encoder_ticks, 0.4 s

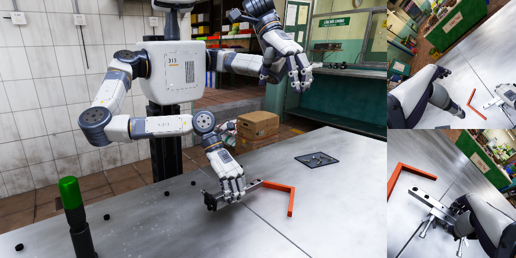R joints 57 34 -72 99 32 -71 58, 595 -101 54, 0 0 -100, 99 11 0, 34, tips 16 23 124, 21 72 125, 4 72 125, -12 72 121, -28 69 109. L joints 84 8 -51 81 41 -106 50, 638 15 369, 0 0 -100, -100 0 0, 96, tips 15 12 123, 21 -106 124, 4 -106 125, -13 -107 122, -28 -104 102. Torso joints 660. Camera 1041 -486 474, -81 48 -35, 51 86 -2
2695,2431,1227,3175,2413,1237,2712,34,16,23,124,21,72,125,4,72,125,-12,72,121,-28,69,109,3004,2142,1473,2969,2512,840,2613,96,15,12,123,21,-106,124,4,-106,125,-13,-107,122,-28,-104,102,660

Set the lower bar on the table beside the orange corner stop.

2716,2445,1191,3180,2510,1361,2522,19,18,58,111,20,52,120,4,63,122,-12,68,120,-28,69,109,3005,2142,1473,2970,2512,839,2613,96,15,12,123,21,-106,124,4,-106,125,-13,-107,122,-28,-104,102,660
